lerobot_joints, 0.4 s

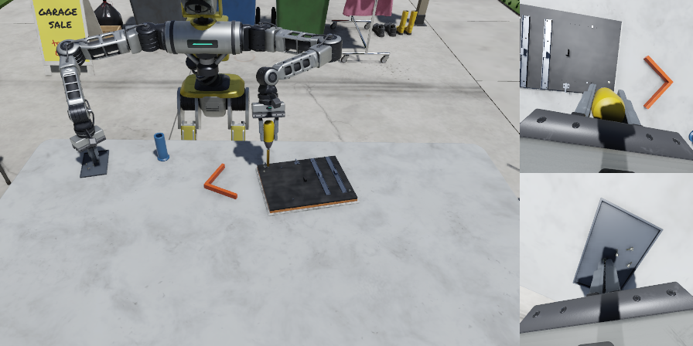R joints 78 73 -100 96 -96 69 -26, 404 -413 15, 0 0 -100, 76 -65 0, 1. L joints 101 62 -102 119 -107 76 -115, 458 255 163, 37 3 -93, 9 -100 0, 37. Torso joints 359. Base. Camera 1570 227 978, -75 0 -66, -1 100 0
{"right_j1.pos": 78.1, "right_j2.pos": 73.3, "right_j3.pos": -99.8, "right_j4.pos": 95.5, "right_j5.pos": -95.7, "right_j6.pos": 69.1, "right_j7.pos": -25.9, "right_grip.pos": 1, "left_j1.pos": 100.9, "left_j2.pos": 62.1, "left_j3.pos": -102.0, "left_j4.pos": 119.1, "left_j5.pos": -106.6, "left_j6.pos": 75.5, "left_j7.pos": -115.1, "left_grip.pos": 34, "t1.pos": 358.7, "forward.pos": 0.0, "left.pos": 0.0, "turn_left.pos": 0.0}

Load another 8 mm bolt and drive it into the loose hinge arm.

{"right_j1.pos": 78.0, "right_j2.pos": 73.2, "right_j3.pos": -99.9, "right_j4.pos": 95.4, "right_j5.pos": -95.6, "right_j6.pos": 69.1, "right_j7.pos": -26.0, "right_grip.pos": 0, "left_j1.pos": 100.6, "left_j2.pos": 62.1, "left_j3.pos": -102.2, "left_j4.pos": 119.0, "left_j5.pos": -106.8, "left_j6.pos": 75.2, "left_j7.pos": -115.1, "left_grip.pos": 25, "t1.pos": 358.4, "forward.pos": 0.0, "left.pos": 0.0, "turn_left.pos": 0.0}
